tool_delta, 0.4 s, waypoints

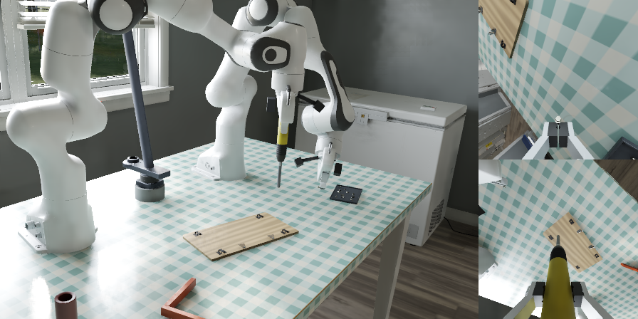R 144 324 1300, 0 100 0, -4 0 -100, 30. L 311 561 1469, -16 81 -56, 11 58 81, 2. Camera 635, 2 31 95, 100 -5 0

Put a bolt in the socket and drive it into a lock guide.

R500500499500500500470 L539459521521507454498
